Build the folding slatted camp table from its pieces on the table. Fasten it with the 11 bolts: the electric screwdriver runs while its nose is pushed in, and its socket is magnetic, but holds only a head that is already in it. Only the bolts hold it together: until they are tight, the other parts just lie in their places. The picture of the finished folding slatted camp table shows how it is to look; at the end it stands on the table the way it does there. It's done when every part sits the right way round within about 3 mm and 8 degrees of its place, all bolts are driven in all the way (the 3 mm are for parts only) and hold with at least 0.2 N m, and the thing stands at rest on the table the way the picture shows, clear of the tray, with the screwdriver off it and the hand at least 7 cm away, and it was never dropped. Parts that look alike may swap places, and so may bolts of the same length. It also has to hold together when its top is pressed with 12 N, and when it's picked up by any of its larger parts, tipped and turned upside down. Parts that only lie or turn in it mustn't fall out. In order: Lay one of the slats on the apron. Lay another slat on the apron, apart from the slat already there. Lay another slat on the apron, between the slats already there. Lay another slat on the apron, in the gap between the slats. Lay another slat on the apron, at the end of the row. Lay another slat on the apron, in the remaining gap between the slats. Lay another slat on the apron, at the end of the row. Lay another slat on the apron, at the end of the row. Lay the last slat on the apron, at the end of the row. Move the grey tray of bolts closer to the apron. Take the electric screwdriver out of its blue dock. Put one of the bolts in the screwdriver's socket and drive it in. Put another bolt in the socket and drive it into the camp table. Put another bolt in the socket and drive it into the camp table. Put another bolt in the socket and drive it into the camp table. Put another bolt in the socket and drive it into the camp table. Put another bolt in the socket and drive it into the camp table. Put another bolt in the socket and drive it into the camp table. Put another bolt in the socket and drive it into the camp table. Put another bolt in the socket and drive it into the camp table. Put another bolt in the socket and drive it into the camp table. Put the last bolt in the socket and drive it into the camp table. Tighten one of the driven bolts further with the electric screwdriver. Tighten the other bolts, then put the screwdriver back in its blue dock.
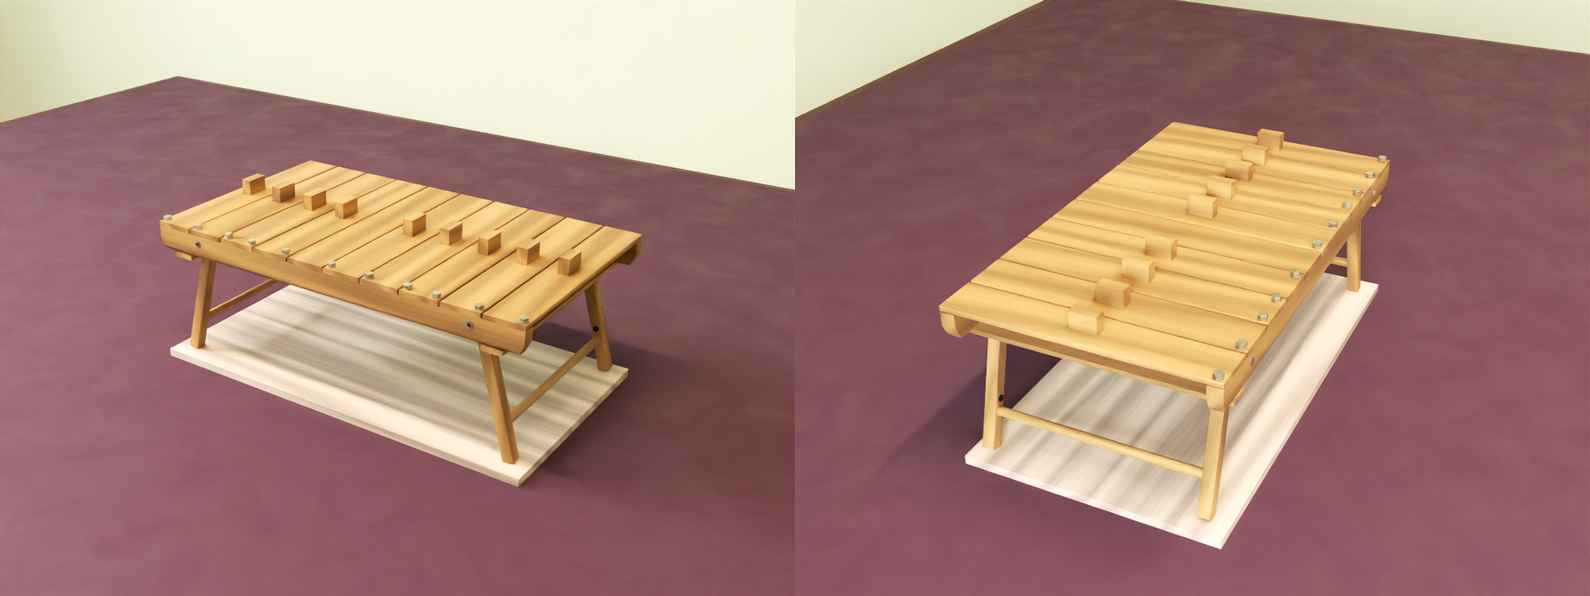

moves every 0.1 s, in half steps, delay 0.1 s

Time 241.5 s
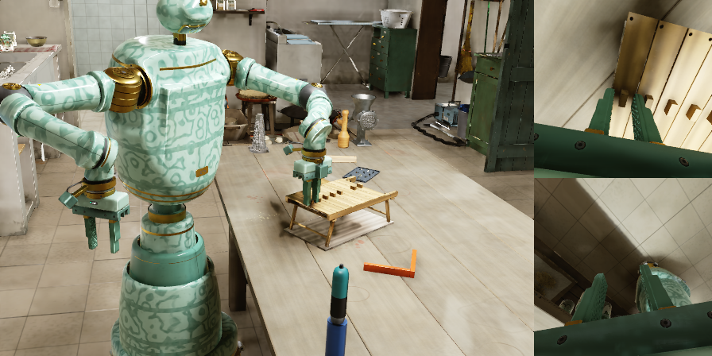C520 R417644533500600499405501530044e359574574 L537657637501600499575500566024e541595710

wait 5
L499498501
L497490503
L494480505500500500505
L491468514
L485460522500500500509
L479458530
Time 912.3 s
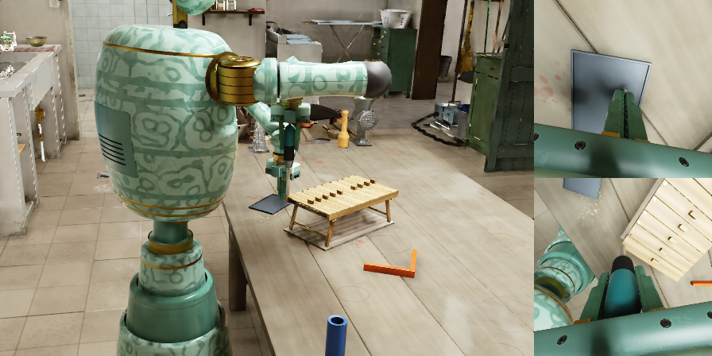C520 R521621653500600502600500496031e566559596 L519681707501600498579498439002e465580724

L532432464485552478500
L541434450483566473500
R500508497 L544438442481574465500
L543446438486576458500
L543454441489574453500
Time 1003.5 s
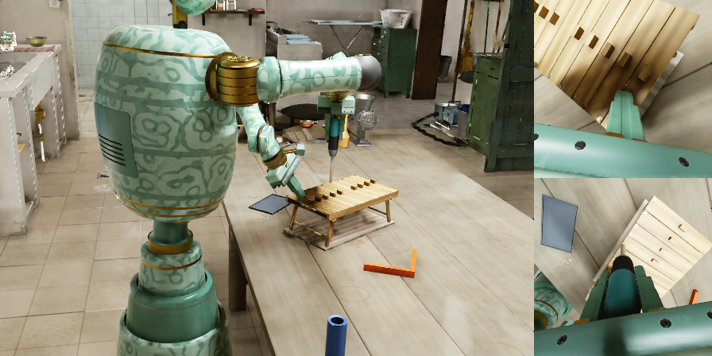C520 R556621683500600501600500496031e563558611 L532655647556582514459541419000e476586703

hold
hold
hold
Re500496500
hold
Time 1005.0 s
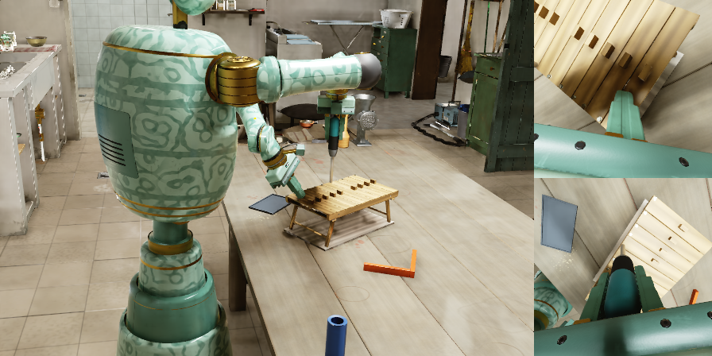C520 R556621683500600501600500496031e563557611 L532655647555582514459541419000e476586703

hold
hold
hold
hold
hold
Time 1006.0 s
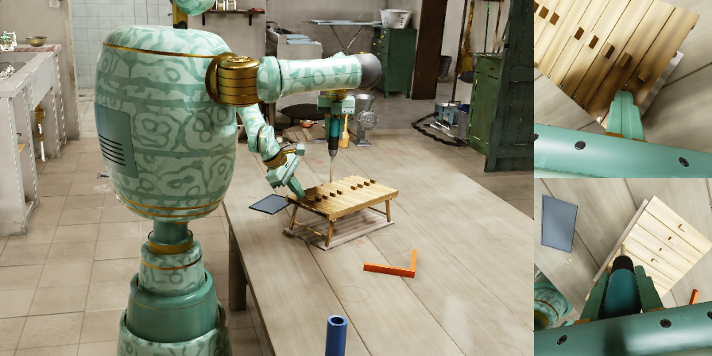C520 R556621683500600501600500496031e563557611 L532655647555582514459541419000e476586703

hold
hold
hold
hold
hold
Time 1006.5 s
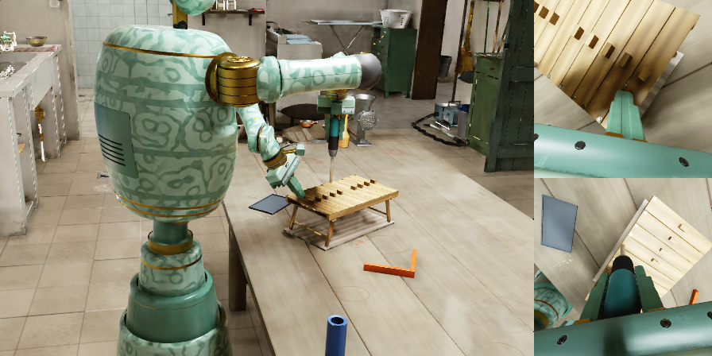C520 R556621683500600501600500496031e563557611 L532655647555582514459541419000e476586703

hold
hold
hold
hold
hold
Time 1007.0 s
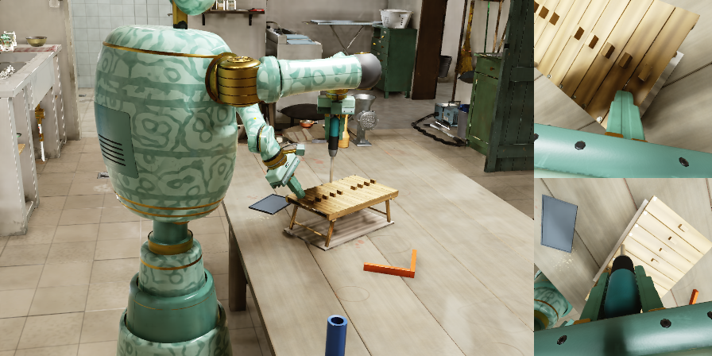C520 R556621683500600501600500496031e563557611 L532655647555582514459541419000e476586703

L499502501
L499496501
L500484503
L504462507496500498500
L511444509489498494500
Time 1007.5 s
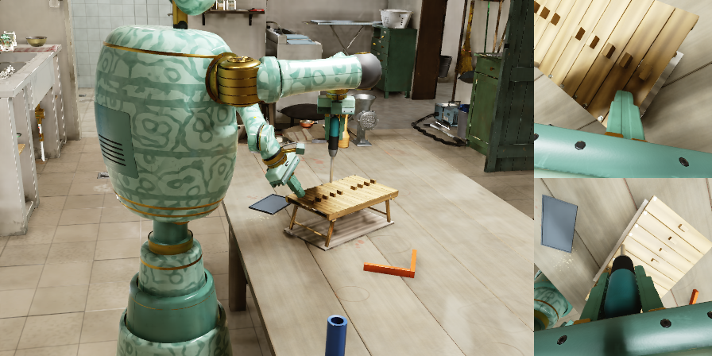C520 R556621683500600501600500496031e563557611 L532653647555582513459541418000e476583705

L531442507479496489500
L554454499471496486500
L577476491462494483500
L584500490457494483500
L568520505458496484500
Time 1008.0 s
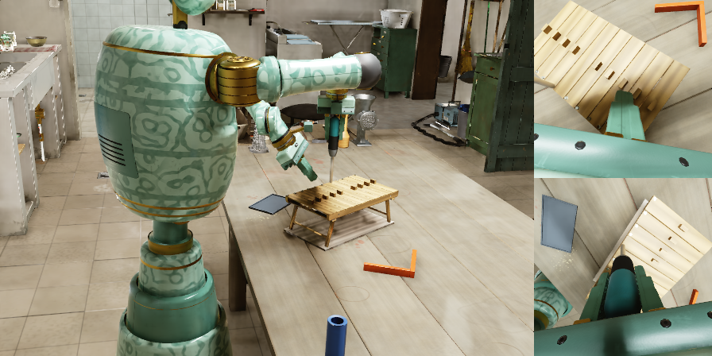C520 R556621683500600501600500496031e563557611 L543642648563577498466526410000e474582710

L546534526462498486500
L517540542472498488500
L494540547480498491500
L487536539487500495500
L489528524
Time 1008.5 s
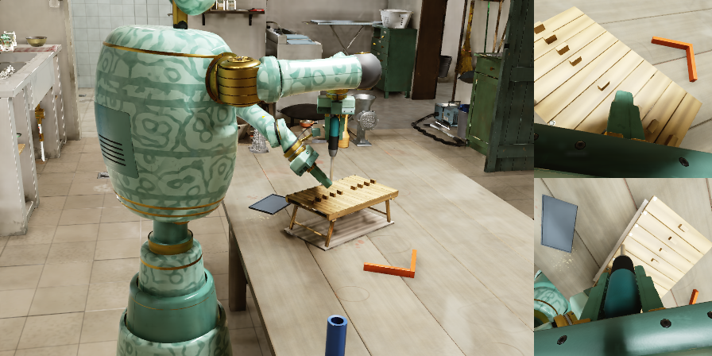C520 R556621683500600501600500496031e563557611 L553650655572566479470502405000e465594717

L495522510
L497516503
L499510501
L499506501
hold
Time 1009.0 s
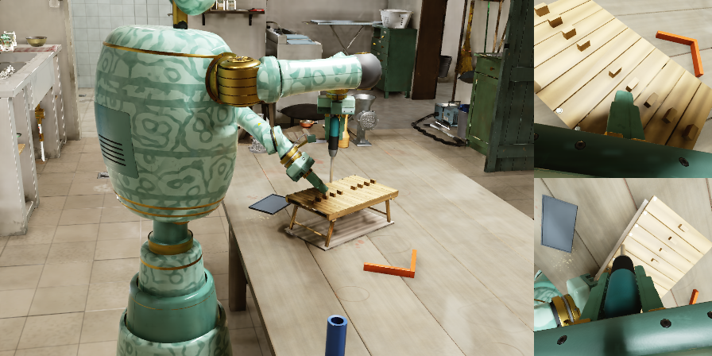C520 R556621683500600501600500496031e563557611 L551655658572565477470500405000e462597719

hold
hold
hold
hold
hold
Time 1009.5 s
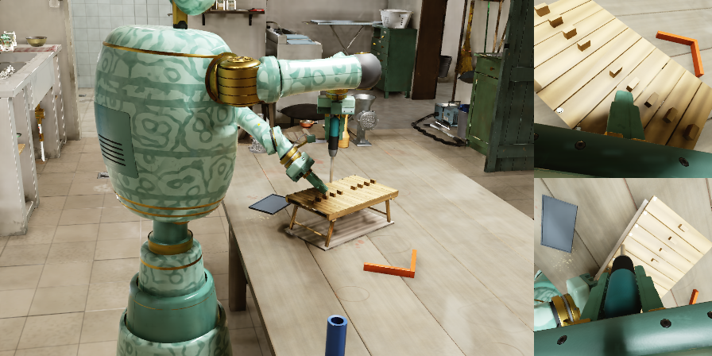C520 R556621683500600501600500496031e563557611 L551655658573565477470500405000e461597719

hold
hold
hold
hold
hold
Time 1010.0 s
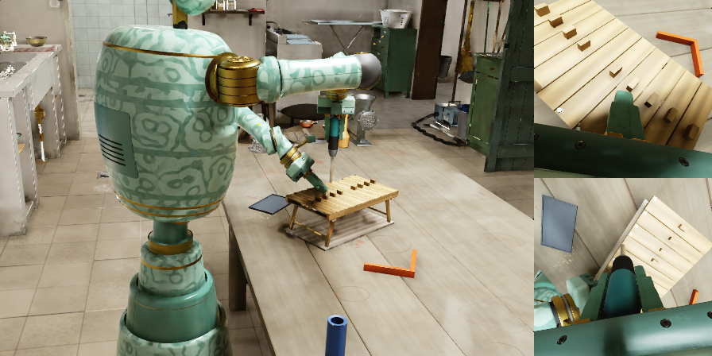C520 R556621683500600501600500496031e563557611 L551655658573565477470500405000e461597719

hold
hold
hold
hold
hold
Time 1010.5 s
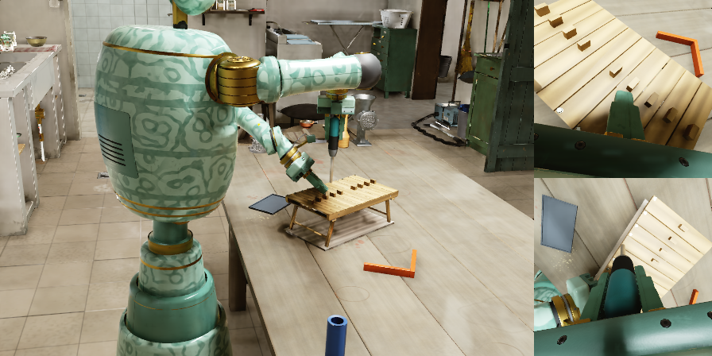C520 R556621683500600501600500496031e563557611 L551655658573565477470500405000e461597719

hold
hold
hold
hold
hold
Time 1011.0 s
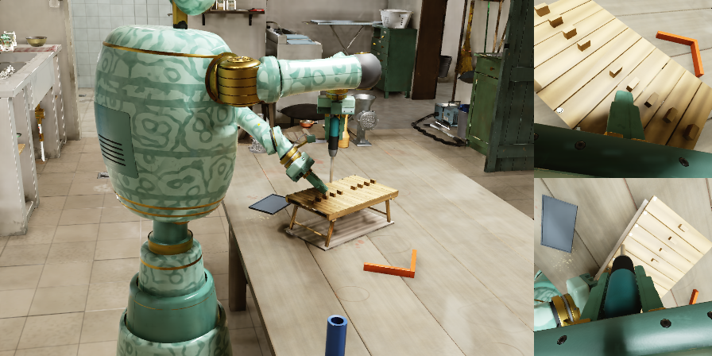C520 R556621683500600501600500496031e563557611 L551655658573565477470500405000e461597719

hold
hold
hold
hold
hold
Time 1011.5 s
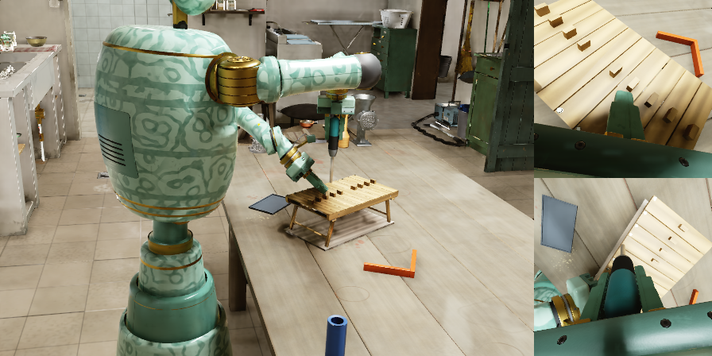C520 R556621683500600501600500496031e563557611 L551655658573565477470500405000e461597719

hold
hold
hold
hold
hold
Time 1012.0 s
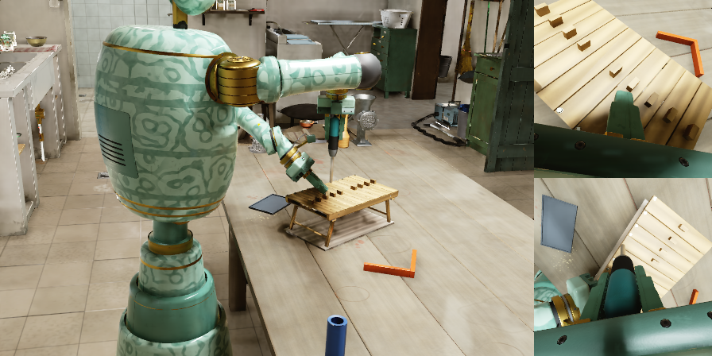C520 R556621683500600501600500496031e563557611 L551655658573565477470500405000e461597719

hold
hold
hold
hold
hold
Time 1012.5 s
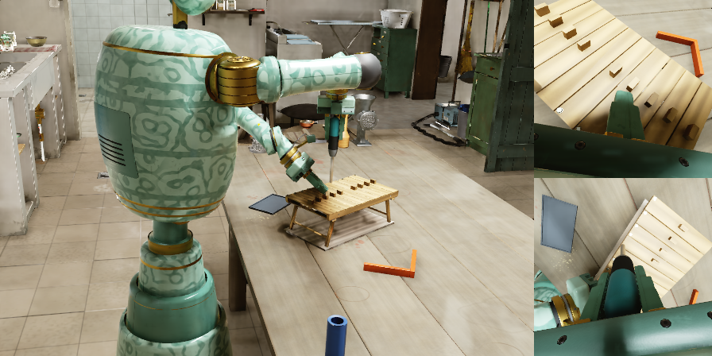C520 R556621683500600501600500496031e563557611 L551655658573565477470500405000e461597719

R500508500
R500504500
R500500500
R500494500
R500488500
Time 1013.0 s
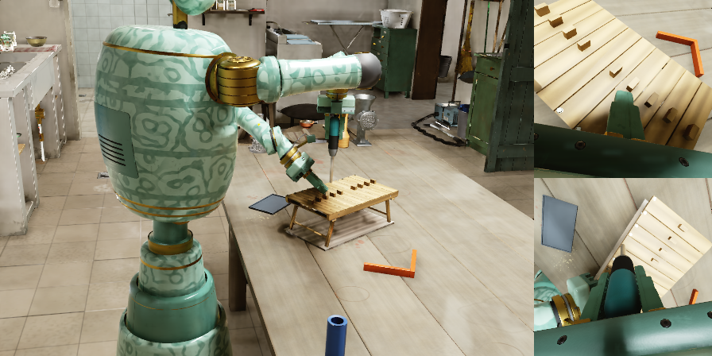C520 R556621683500600501600500496031e563556611 L551655658573565477470500405000e461597719

R504486502
R508480506
R514482509
R515490510
R517496512
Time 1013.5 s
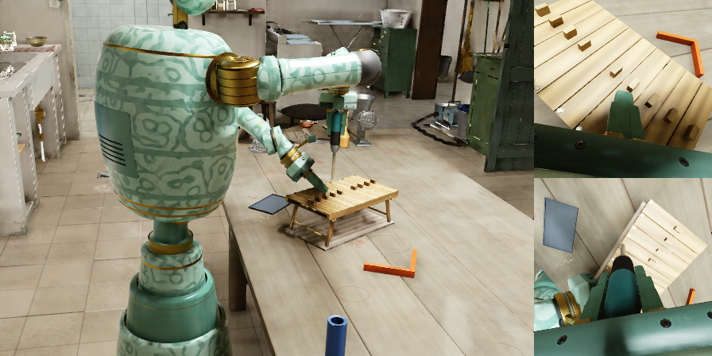C520 R558617685500600502600500496031e563554612 L551655658573565477470500405000e461597719

R517500512
R514504509
R510506507
R505504506
R503502503
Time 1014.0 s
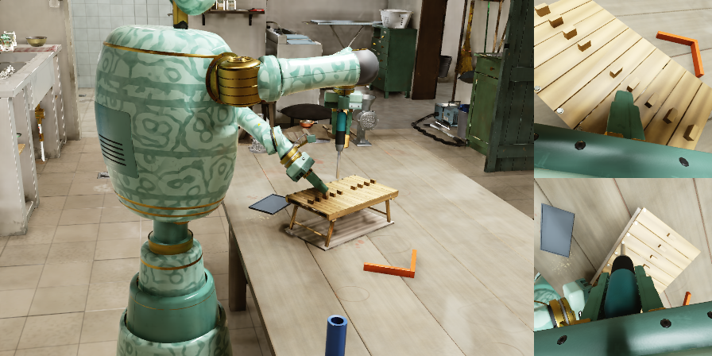C520 R562618687499600501600501496031e562555615 L551655658573565477470500405000e461597719

hold
hold
hold
hold
hold
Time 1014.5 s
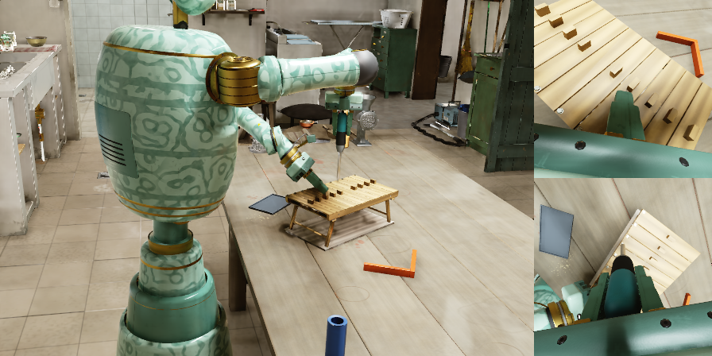C520 R563619688500600502600500496031e561555615 L551655658573565477470500405000e461597719

hold
hold
hold
hold
hold
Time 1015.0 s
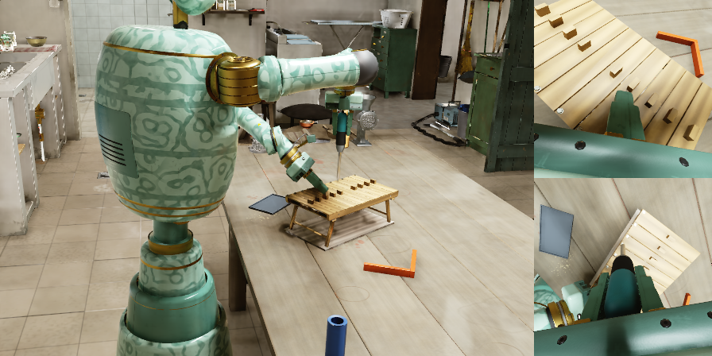C520 R563619688500600502600500496031e561555615 L551655658573565477470500405000e461597719

hold
hold
hold
hold
R499496501
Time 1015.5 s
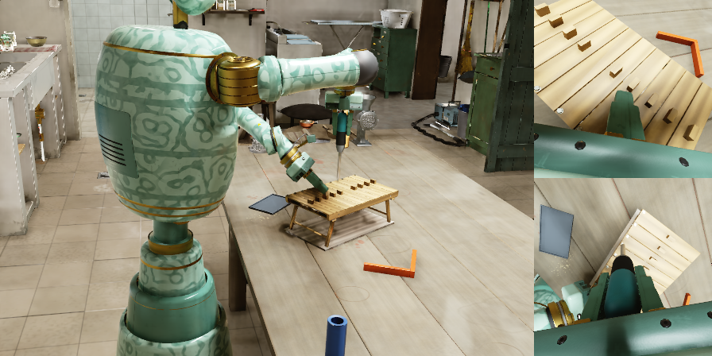C520 R563619688500600502600500496031e561555615 L551655658573565477470500405000e461597719

R497494503
R496494501
R496494501
R499498501
hold
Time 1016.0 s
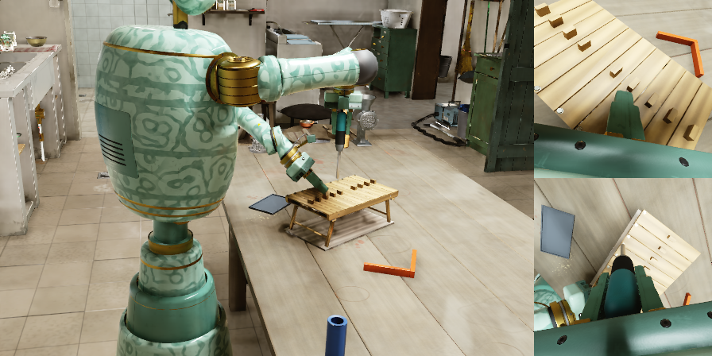C520 R562618688500600502600500496031e561555615 L551655658573565477470500405000e461597719

hold
hold
hold
hold
hold
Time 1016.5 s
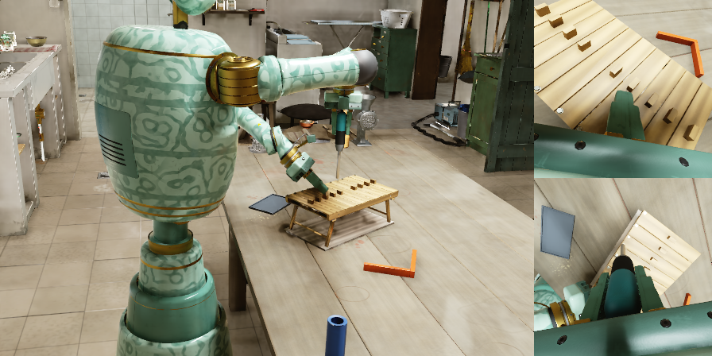C520 R562618688500600502600500496031e561555616 L551655658573565477470500405000e461597719

hold
hold
hold
hold
hold
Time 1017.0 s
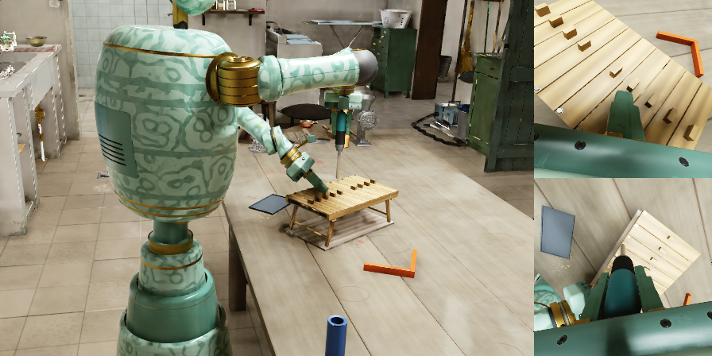C520 R562618688500600502600500496031e561555616 L551655658573565477470500405000e461597719

hold
hold
hold
R499500499
R500504500
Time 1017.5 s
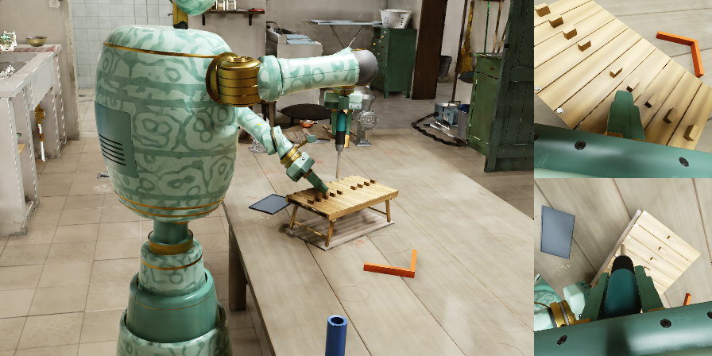C520 R562618688500600502600500496031e561555616 L551655658573565477470500405000e461597719

R500508500
R500512500
R499514499
R499518499
hold
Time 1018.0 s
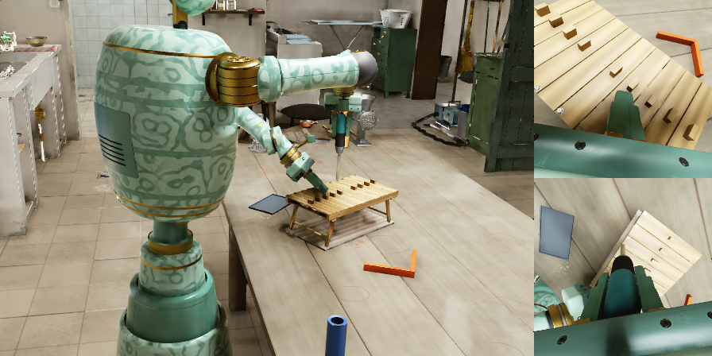C520 R562620689500600502600500496031e561556616 L551655658573565477470500405000e461597719

hold
hold
hold
hold
hold
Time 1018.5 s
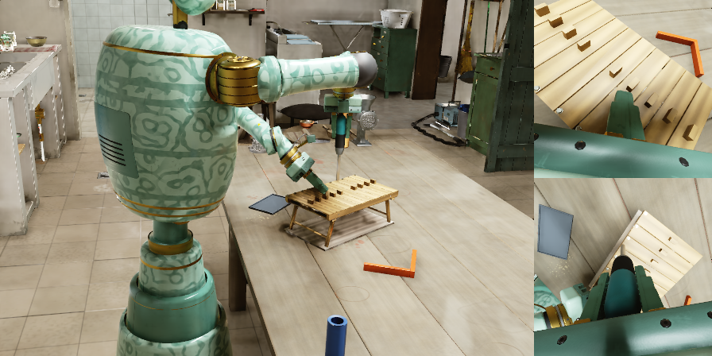C520 R562621688500600502600500497031e561557616 L551655658573565477470500405000e461597719

hold
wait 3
R500510500
hold
hold
R499506499
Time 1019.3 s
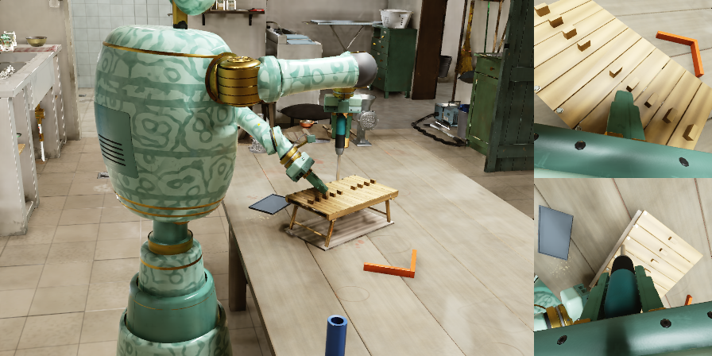C520 R562621688500600501600500496031e561557616 L551655658573565477470500405000e461597719

R499502499
R500498500
R500492500
R503488503
R505484506
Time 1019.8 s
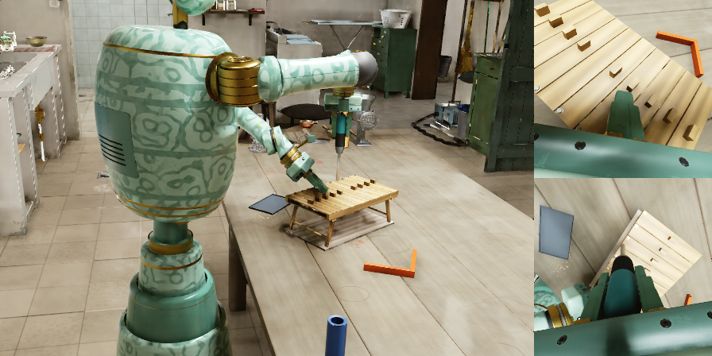C520 R562620689499600501600501496031e561556616 L551655658573565477470500405000e461597719

R510482510
R514490512
R514498512
R512504510
R507504507
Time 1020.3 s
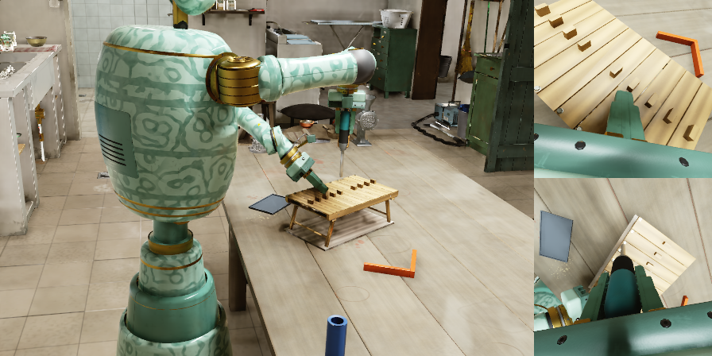C520 R565618691499600501600501496031e560555618 L551655658573565477470500405000e461597719

R503502503
hold
hold
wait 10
R500500500
R500506500
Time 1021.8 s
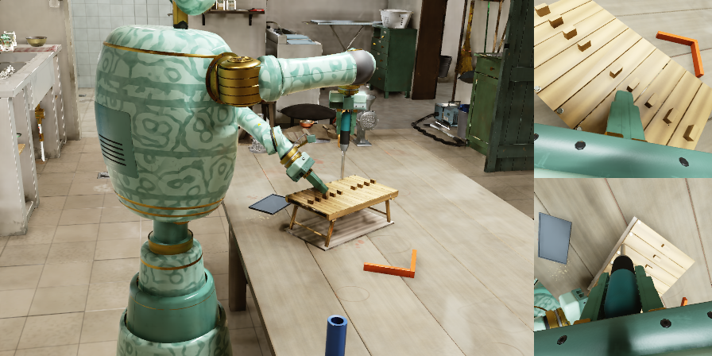C520 R566619692500600502600500496031e560556620 L551655658573565477470500405000e461597719

R501512499
R501516499
R501516499
R499514499
hold
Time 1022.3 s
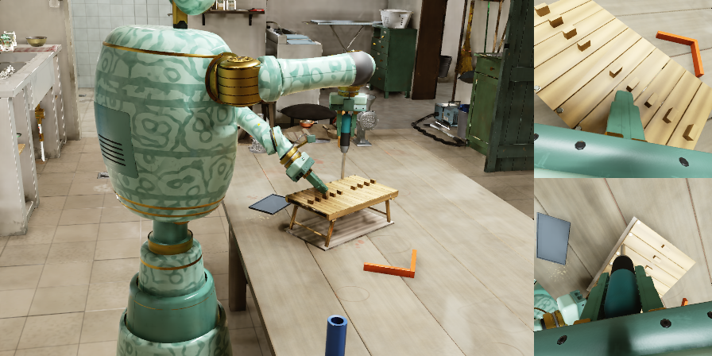C520 R566621692500600501600500496031e559557620 L551655658573565477470500405000e461597719

R500510500
R500510500
hold
hold
hold
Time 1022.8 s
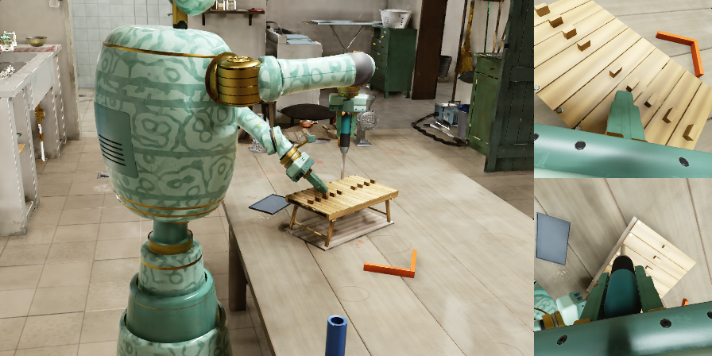C520 R566621692500600501600500496031e559557620 L551655658573565477470500405000e461597719

hold
hold
Re500494500
hold
hold
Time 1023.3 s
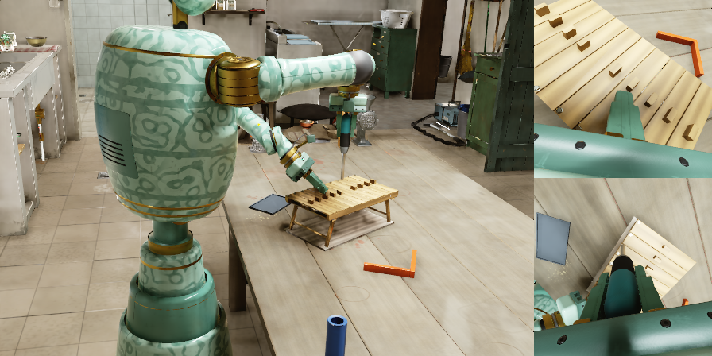C520 R566621692500600502600500496031e559556620 L551655658573565477470500405000e462597719

R500510500
hold
R500508500
R500504500
R500498500
R500492500
R501488501
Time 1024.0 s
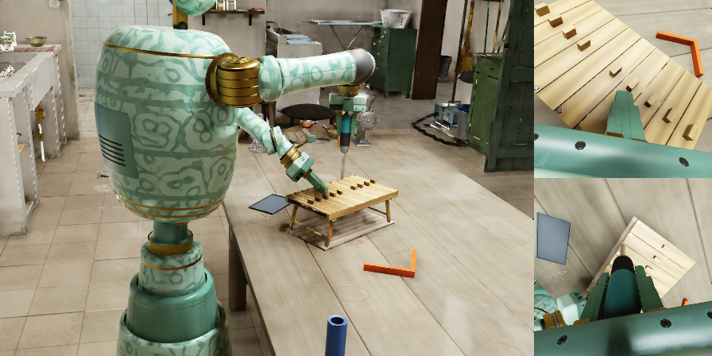C520 R566620692500600501600500496031e559555620 L551655658573565477470500405000e462597719

R505484506
R510482510
R512488513
R515494513
R517498512
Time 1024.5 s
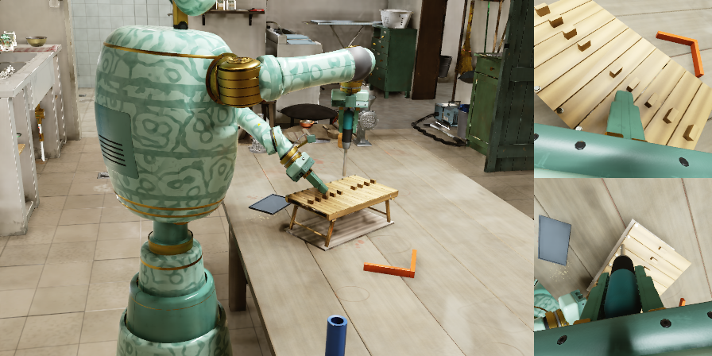C520 R568618694499600501600501496031e558554622 L551655658573565477470500405000e462597719

R514502512
R512504510
R508504506
R503502503
hold
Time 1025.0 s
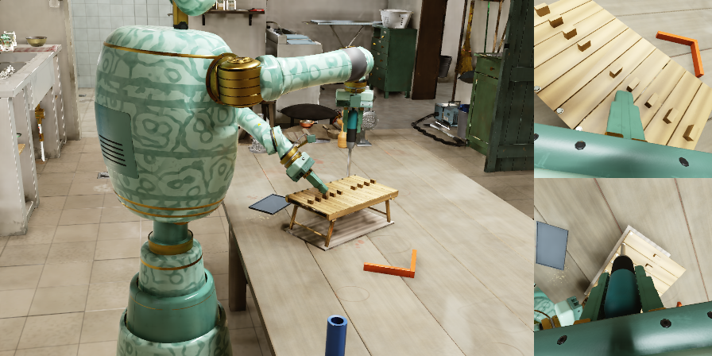C520 R572619697499600501600501496031e556555626 L551655658573565477470500405000e462597719

hold
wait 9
R501502499
R501506499
R501510499
R500514500
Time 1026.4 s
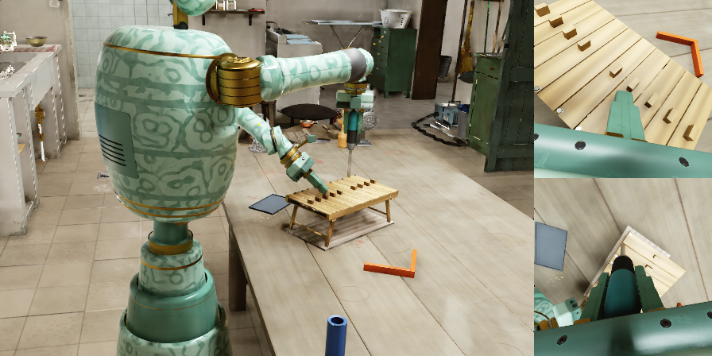C520 R572620697500600502600501496031e556556626 L551655658573565477470500405000e462597719

R500514500
R500512500
hold
R501510499
R501510499
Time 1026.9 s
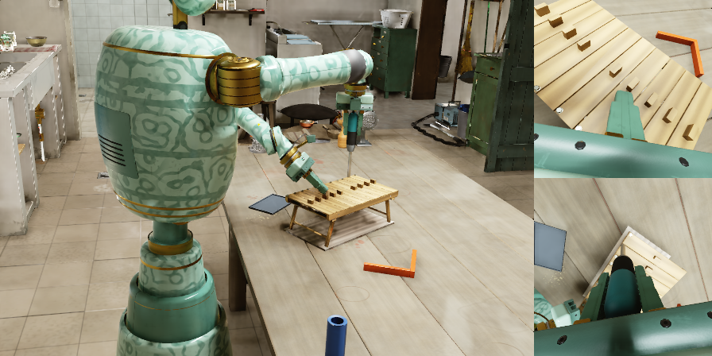C520 R572621697500600502600500497031e556557627 L551655658573565477470500405000e462597719

hold
hold
hold
hold
hold
